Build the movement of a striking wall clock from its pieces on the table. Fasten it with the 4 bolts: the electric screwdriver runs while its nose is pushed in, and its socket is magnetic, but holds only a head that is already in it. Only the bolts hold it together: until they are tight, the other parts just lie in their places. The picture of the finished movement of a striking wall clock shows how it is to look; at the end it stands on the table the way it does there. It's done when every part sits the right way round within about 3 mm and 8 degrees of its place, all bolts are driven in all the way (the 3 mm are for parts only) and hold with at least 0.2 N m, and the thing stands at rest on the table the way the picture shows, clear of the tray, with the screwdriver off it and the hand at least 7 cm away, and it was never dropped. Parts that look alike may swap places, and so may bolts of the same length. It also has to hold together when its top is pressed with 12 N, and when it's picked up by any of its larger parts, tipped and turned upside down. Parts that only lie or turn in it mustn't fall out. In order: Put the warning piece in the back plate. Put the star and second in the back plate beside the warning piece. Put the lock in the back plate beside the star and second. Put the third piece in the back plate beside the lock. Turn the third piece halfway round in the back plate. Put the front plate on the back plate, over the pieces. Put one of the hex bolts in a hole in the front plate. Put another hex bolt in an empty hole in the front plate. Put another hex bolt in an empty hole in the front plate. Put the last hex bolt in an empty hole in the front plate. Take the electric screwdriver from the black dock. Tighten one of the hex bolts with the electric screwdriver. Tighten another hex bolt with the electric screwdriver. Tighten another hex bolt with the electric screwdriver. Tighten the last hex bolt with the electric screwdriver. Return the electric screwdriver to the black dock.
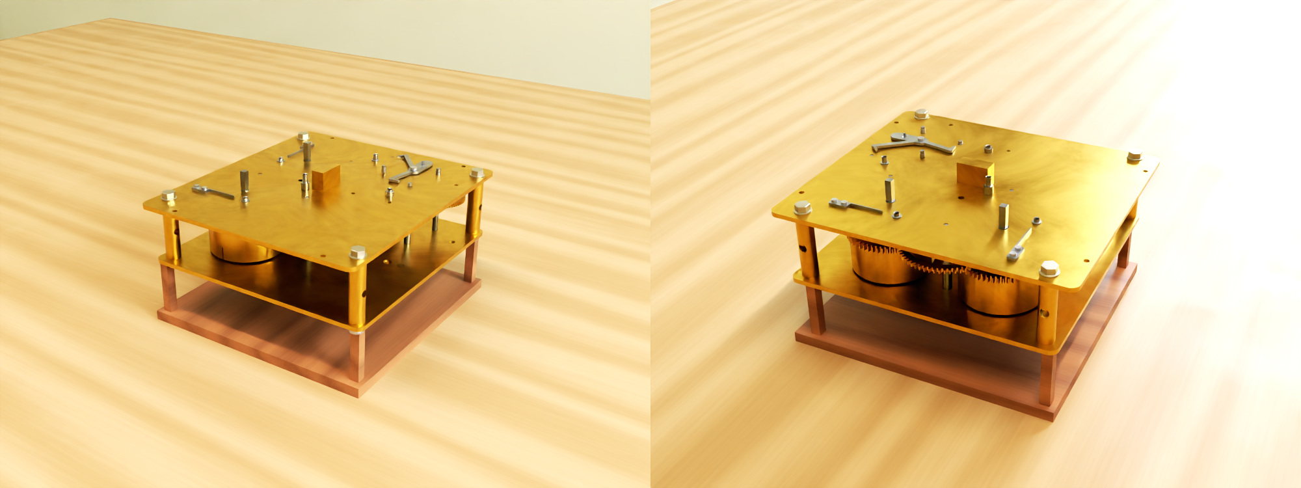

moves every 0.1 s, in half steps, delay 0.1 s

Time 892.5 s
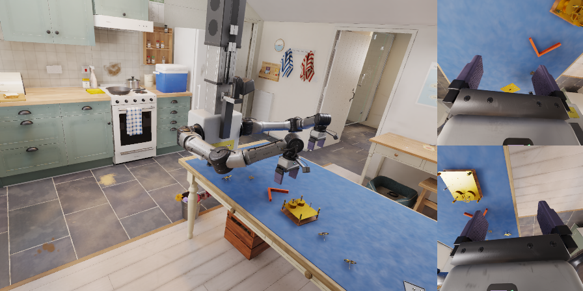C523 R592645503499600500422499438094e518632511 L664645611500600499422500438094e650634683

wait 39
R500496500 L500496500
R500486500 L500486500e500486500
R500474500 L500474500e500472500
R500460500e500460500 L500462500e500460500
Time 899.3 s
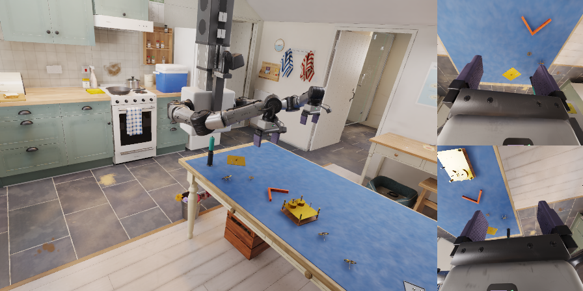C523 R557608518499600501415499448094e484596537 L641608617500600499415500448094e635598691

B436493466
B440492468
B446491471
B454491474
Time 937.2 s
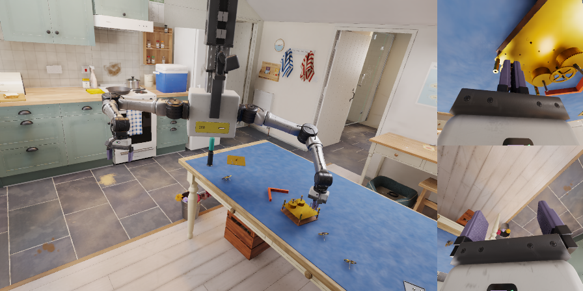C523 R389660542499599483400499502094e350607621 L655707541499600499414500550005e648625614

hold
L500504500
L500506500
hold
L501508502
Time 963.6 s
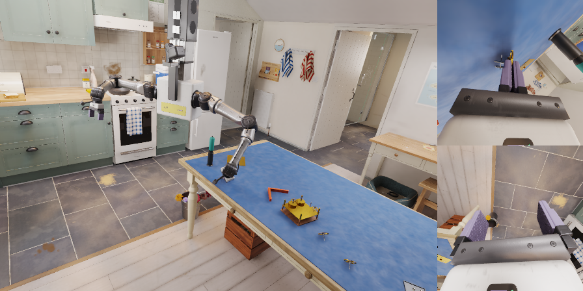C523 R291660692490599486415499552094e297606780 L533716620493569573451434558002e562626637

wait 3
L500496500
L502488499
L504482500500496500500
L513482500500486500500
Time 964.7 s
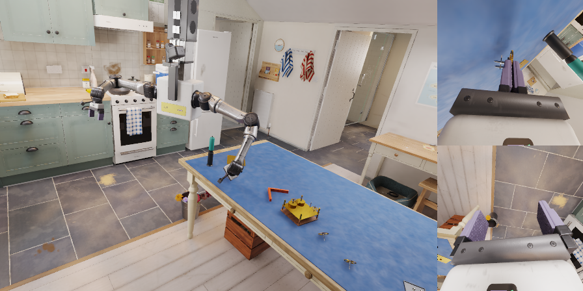C523 R291660692491599486415499552094e297606780 L537711620482569570443435549001e566623641

L533494503501462502500
L535496502500462500500
L535500502500462500500
L535504502500462500500
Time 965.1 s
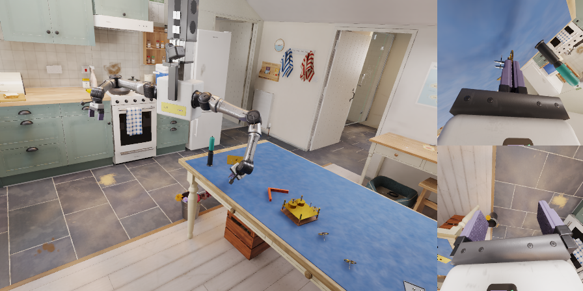C523 R291660692491599486415499552094e297606780 L545710620461569561430434529001e570619647

L535506502500462500500
L535508502500462500500
L531510504500466500500
L524510503500474500500
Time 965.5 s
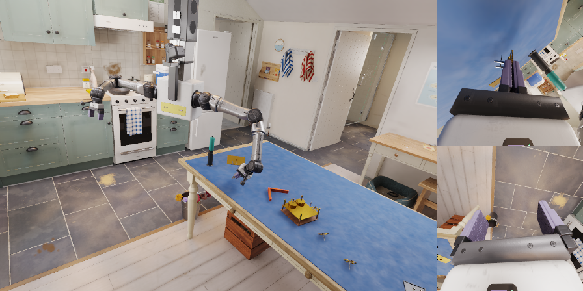C523 R291660692491599486415499552094e297606780 L553712621445568548425434508001e572618650

L518510500500482500500
L509514500
L500514500
L497512499
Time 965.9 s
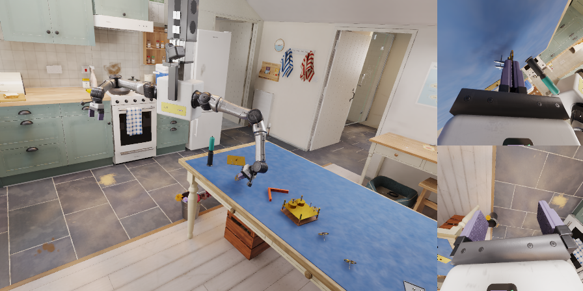C523 R291660692491599486415499552094e297606780 L556714621440568541425434499001e572618650

L500508500
L500504500
hold
hold
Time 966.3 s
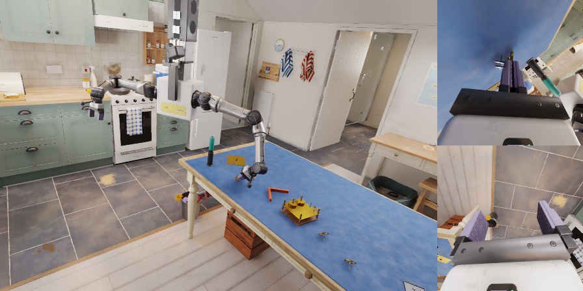C523 R291660692490599486415499552094e297606780 L556716621440568542425434499001e571620650

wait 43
L500500500500500500514
L500500500500500500512
hold
hold
hold
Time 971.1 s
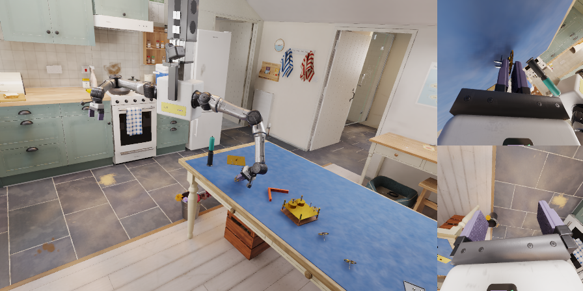C523 R291660692490599486415499552094e297606780 L555716621440568542425434499013e571620650

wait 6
L504492495
L513482491
L521474484
L521468484499500498500
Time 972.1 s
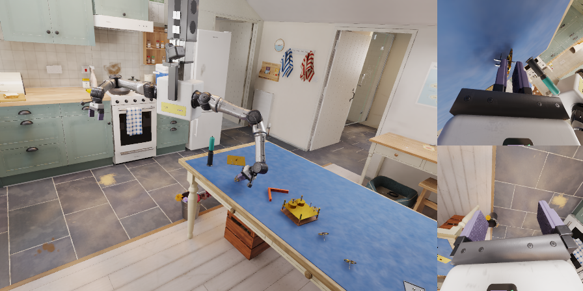C523 R291660692490599486415499552094e297606780 L557713619440568542425434499013e572619650

L517468489494498489500
L512472493490498476500
L504474498486498469500
L494476501485498467500e521460548
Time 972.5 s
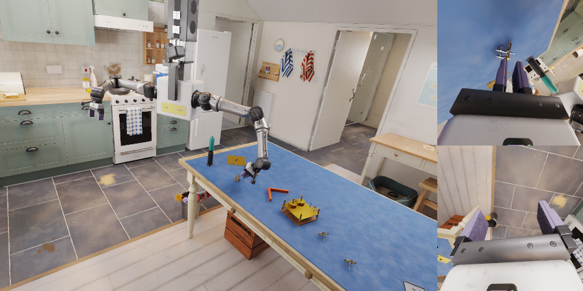C523 R291660692491599486415499552094e297606780 L561707617448577537417444502013e575611656

Re500500500 L487480505487498466500
L481486508487498466500e513472538
Re500492500 L480490506487498466500
L480496506489498465500
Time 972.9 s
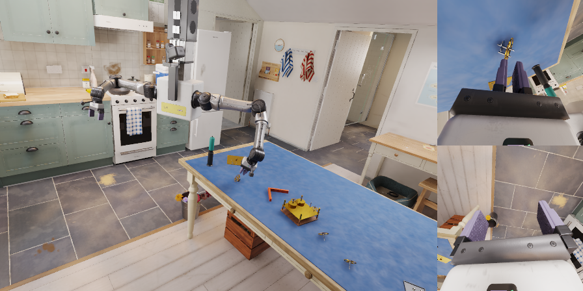C523 R291660692490599486415499552094e297607781 L558703618467590529407464505013e577605663

L483496507488498464500e503486514
Re500500500 L480500508489498465500
L476498510490498464500e501496502
L473498509490498464500
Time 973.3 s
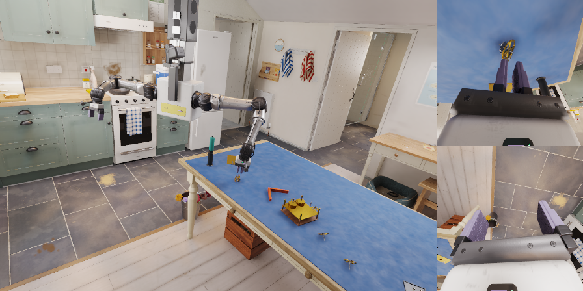C523 R291660692491599487415499552094e297607780 L554703620491597521401490506013e578602666

L473502512490498464500
L475500513489498465500
L474500511488498464500
L476500510488498464500
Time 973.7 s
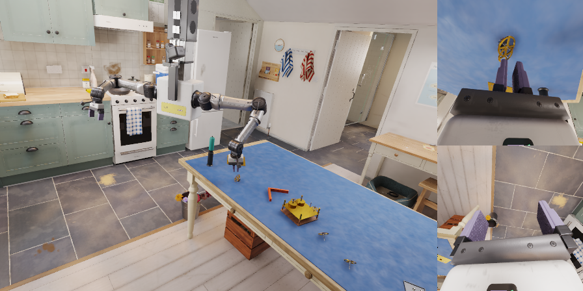C523 R291660692490599486415499552094e297606780 L547702623520597512402520504013e577604662

L480500508489498465500
L483500507490498464500
L481504508489498463500
L480508508490498464500
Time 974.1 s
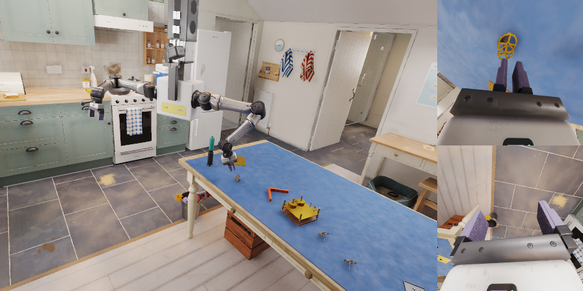C523 R291660692490599486415499552094e297606780 L543702624542590506409543500013e576608657

L482516509490498464500
L488522507492498463500
L496526502494498467500
L507530501497498472500
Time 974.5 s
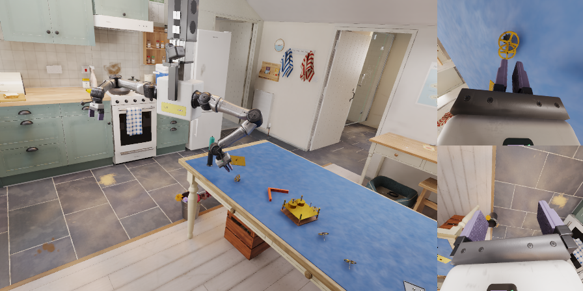C523 R291660692490599486415499552094e297606780 L540706626567574500426567495013e569623646

L519530501497498481500
L523526501
L519516501
hold
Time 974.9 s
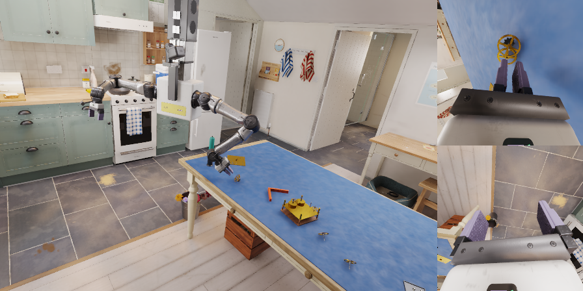C523 R291660692490599486415499552094e297606780 L543712626575566500434575493013e567627644

hold
hold
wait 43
L504504500
L513508500
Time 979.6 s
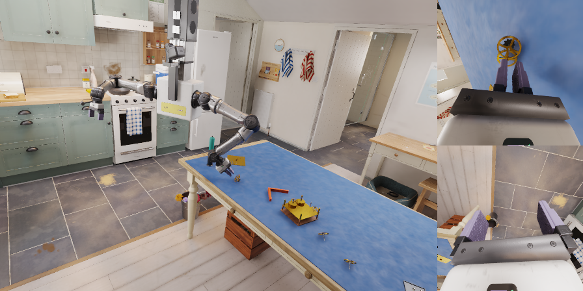C523 R291660692490599486415499552094e297606780 L544713626575566500434575493013e567627644

L521514498
L527518499
L525518500
L518512500
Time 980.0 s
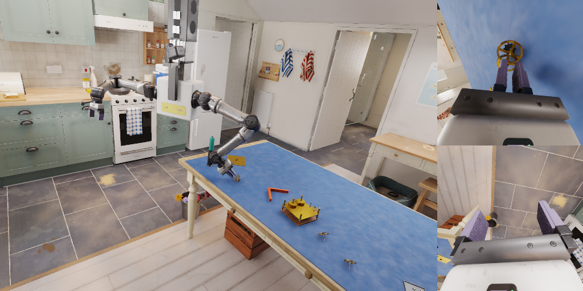C523 R291660692490599486415499552094e297606780 L549716626575566500434575493013e568627645

L511508499
L511506499
L509508500
L506508499
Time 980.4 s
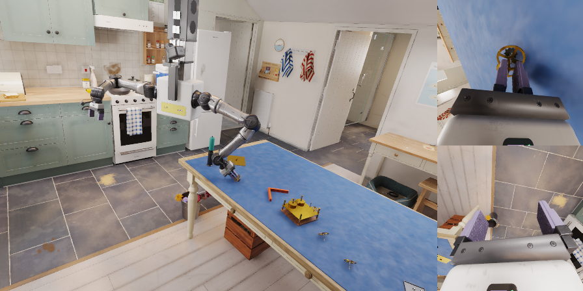C523 R291660692490599486415499552094e297606780 L551717626575566500434575493013e568626646

L504506498
hold
hold
hold
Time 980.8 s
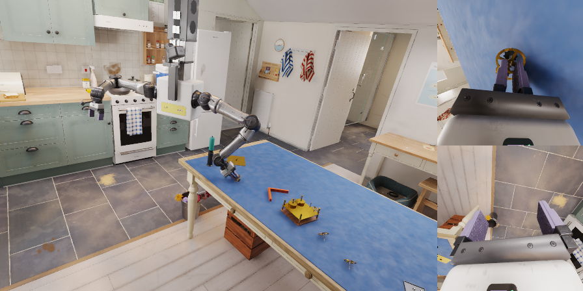C523 R291660692490599486415499552094e297606780 L552719626575566500434575493013e568627646

hold
L500500500500500500487
hold
hold
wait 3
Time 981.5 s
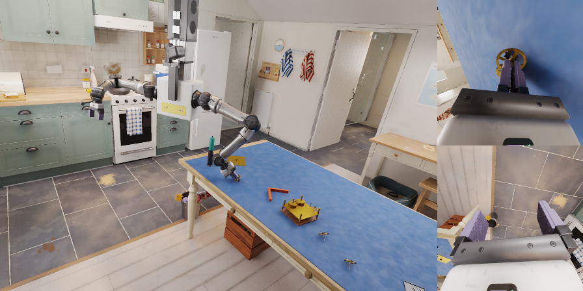C523 R291660692491599486415499552094e297606780 L552718626575566500434575493004e568627646

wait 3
L498492501
L496478502
L494464501
L493458499
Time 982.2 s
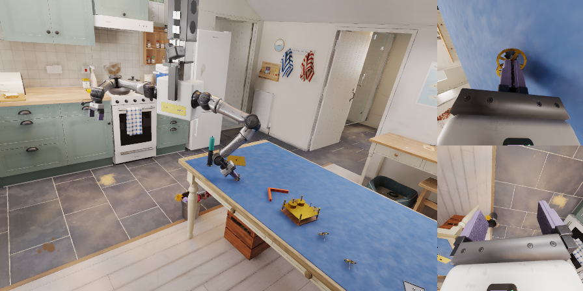C523 R291660692490599486415499552094e297607780 L552716626575566500434575493003e569625646

L493462499500500509500
L493472499500500522500
L495476498501498531500
L496476500501498536500
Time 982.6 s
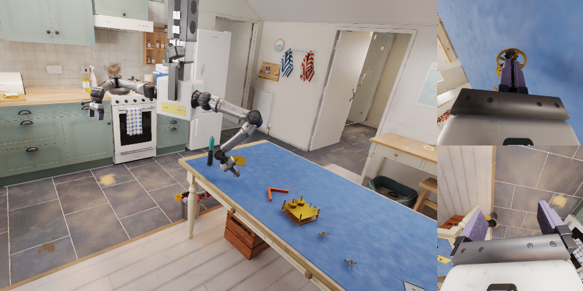C523 R291660692490599486415499552094e297606780 L550709626570572500428569493003e572618650

L494474501501500536500
L492470502500500534500
L491468500500500534500e517454550
L491468500500500534500
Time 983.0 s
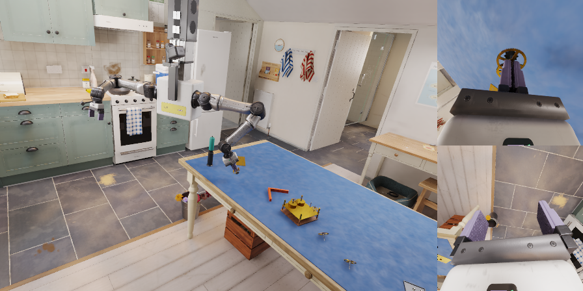C523 R291660692491599486415499552094e297606780 L549703626549587500413549493003e576607659

L491466500500500534500
L491466500500500534500
L490466498501500536500
L488466499501500536500
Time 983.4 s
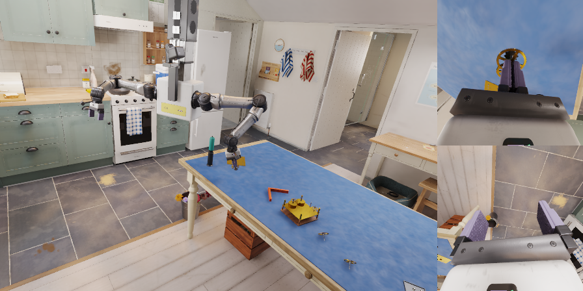C523 R291660692490599486415499552094e297607781 L547695626525597500404525492003e579597669

L490468498498500530500e506478542
L493474499499500523500
L496486500499500516500
hold
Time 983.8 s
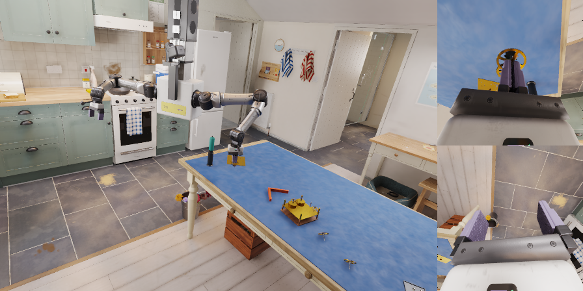C523 R291660692490599486415499552094e297605780 L544688625503600499400503492003e580591678

L500498500
hold
hold
hold
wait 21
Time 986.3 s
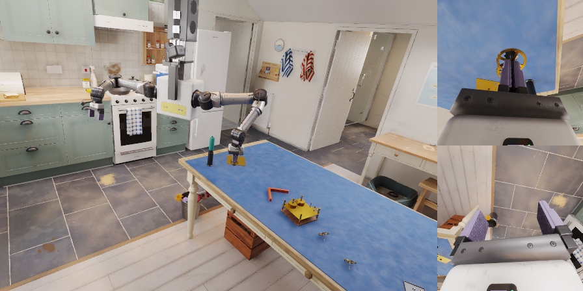C523 R291660692490599486415499552094e297606780 L544688625500600499400500492003e580591679

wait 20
B501503501
B505510506
B512519512
B518530518
B523539523
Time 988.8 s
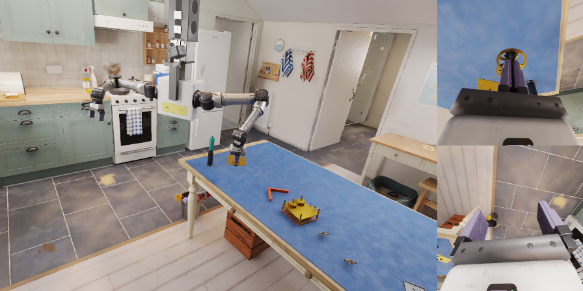C523 R296660684491599486414499550094e301606769 L550688623500600499400500490003e587591677

B529545527
B533550531
B536553533
B539553533
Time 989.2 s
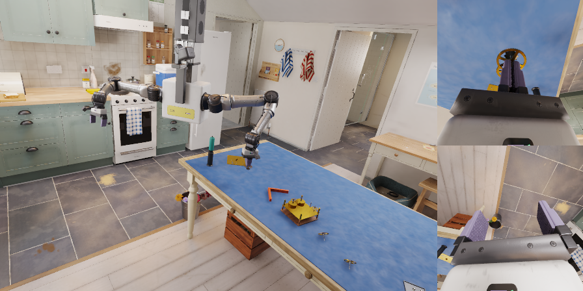C523 R311660657492599485410499544094e309606745 L569688615500600499401500483003e600591672

B539551532
B537547531
B535542529
B532535525
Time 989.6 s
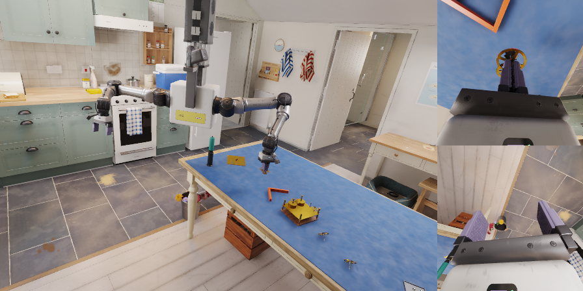C523 R336660618494599485406499534094e325606701 L598688604500600499404500472003e623591663

B526528520
B518520514
B510510507
hold
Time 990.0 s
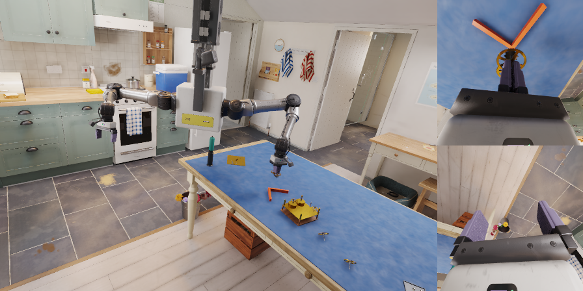C523 R349660598494599485404499529094e332606684 L611688599500600499406500467003e631591660

hold
hold
hold
hold
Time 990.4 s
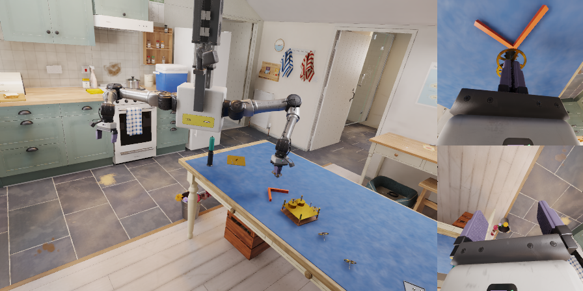C523 R349660599494599485404499529094e331606685 L610688599500600499406500467003e631591660

hold
hold
hold
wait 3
L503500496
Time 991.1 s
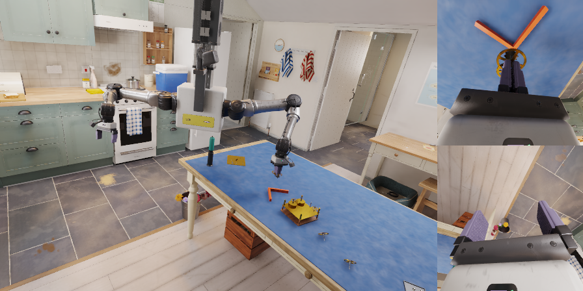C523 R349660598494599484404499529094e332606685 L610688599500600499406500467003e631591660

L510500485
L521498471
L534498453
L543496436
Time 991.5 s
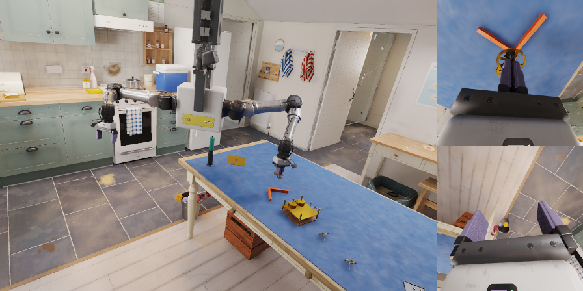C523 R349660598494599484404499529094e332606685 L615688593500600499406500467003e632593657

L549498427
L554498422498502501500
L556498417
L556500417
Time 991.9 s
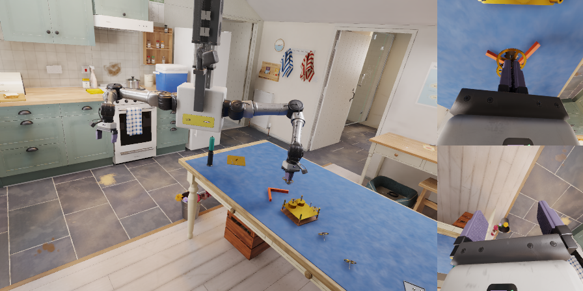C523 R349660598494599484404499529094e332606685 L626687576499600499405499468003e633600647

L555502419500500500500
L555502419
L555502419
L554508422
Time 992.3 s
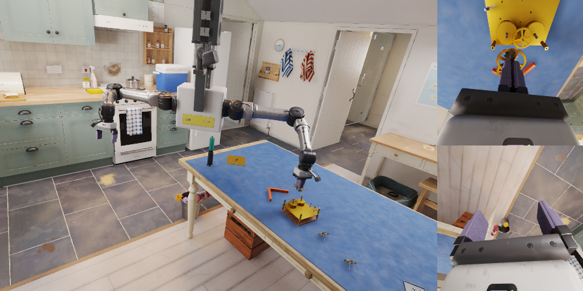C523 R349660598494599484404499529094e332606685 L638688559498600499405498468003e632609633

L550520431500502500500
L539532446
L521536471
L507536492
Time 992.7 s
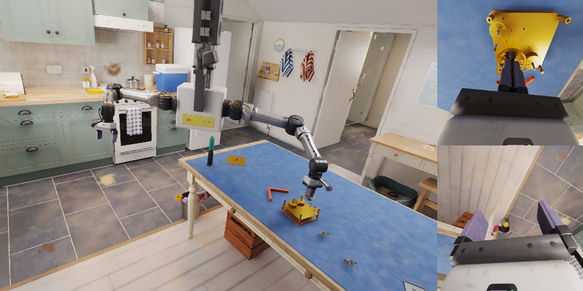C523 R349660598494599484404499529094e332606685 L646692547497600499405497469003e629616622

L503532501
L500524500
hold
hold
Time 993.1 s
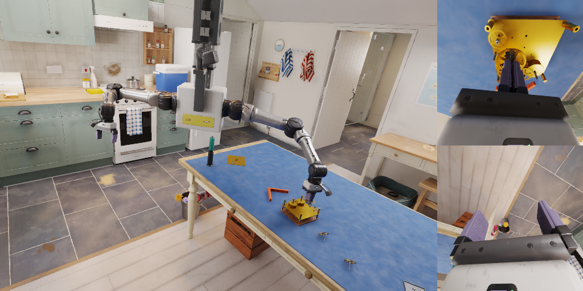C523 R349660598494599484404499529094e332606685 L646698547498600499405498469003e628619619

L501500502
hold
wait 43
L499508498
L499518498
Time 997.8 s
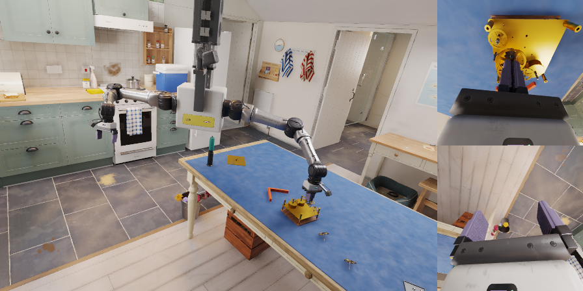C523 R349660598494599484404499529094e332606685 L646699547498600499405498469003e628619619

L497522499499500498500
L498520501
L502514504
L507510505
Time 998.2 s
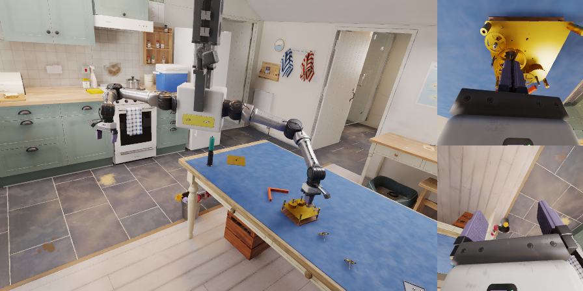C523 R349660598494599484404499529094e332606685 L646703547499600499405499469003e627621618

L508506507
L508504507
L505502506
L502502504
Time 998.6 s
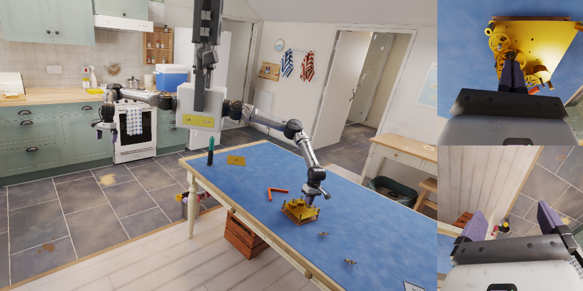C523 R349660598494599484404499529094e332606685 L648705549499600499405499469003e627621619

L500504500
hold
L502502499
L502502499
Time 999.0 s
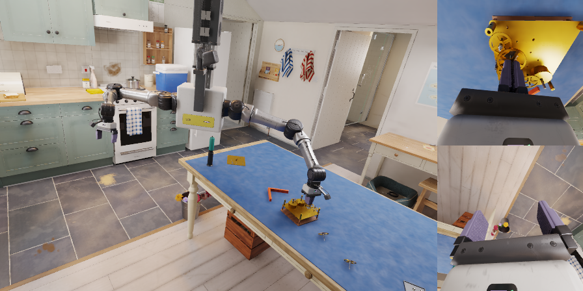C523 R349660598494599484404499529094e332606685 L648705549499600499405499469003e627621618

hold
L500502500
L500502500500500500500
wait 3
L500500500
L499500503
hold
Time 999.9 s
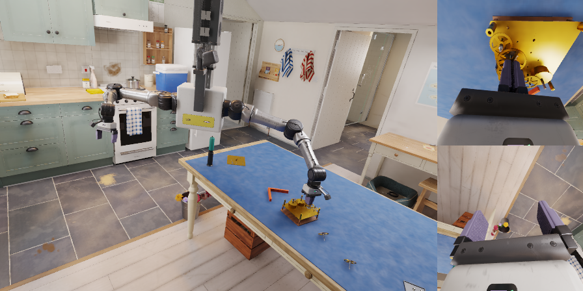C523 R349660598494599484404499529094e332606685 L648705549499600499405499469003e627621618

L499500503
L499502503
L499502503
hold
L497502504
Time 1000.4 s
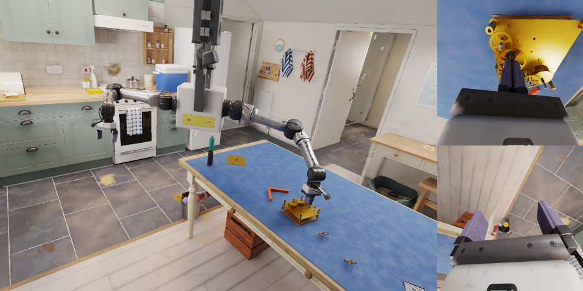C523 R349660598494599484404499529094e332606685 L648705549499600499405499469003e627621619

hold
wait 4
L500502500
hold
L500502500
